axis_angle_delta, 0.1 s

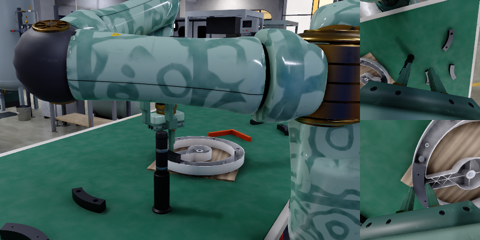R 597 -151 67, 0 0 -100, -41 -91 0, 28. L 412 141 261, 0 0 -100, 42 91 0, 42. Base. Camera 33 648 417, 52 -82 -25, -84 -54 1

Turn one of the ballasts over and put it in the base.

right position: 0.0 -0.1 -0.3; rotation: 0.61 -0.79 -0.08 0.3; gripper: 0.0
left position: 0.0 0.0 0.0
